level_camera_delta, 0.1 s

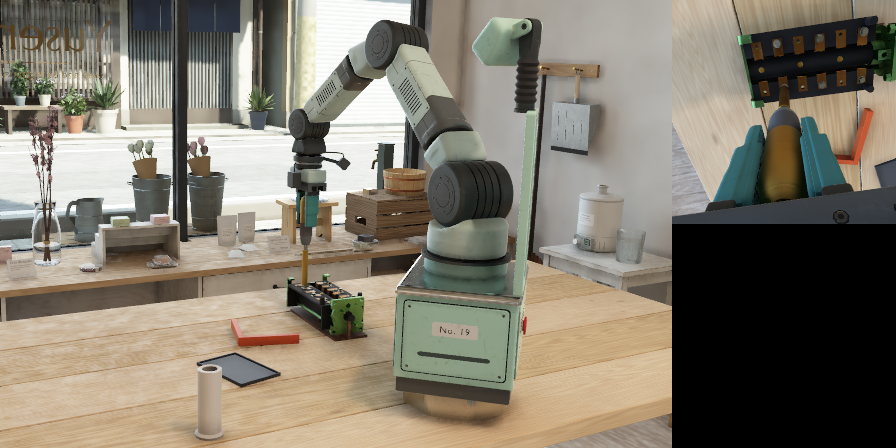R -56 387 1975, 0 100 -1, 49 -1 -87, 30. Camera 623, 1 20 98, 100 -3 0

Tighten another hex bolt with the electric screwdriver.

R502501500501500500490
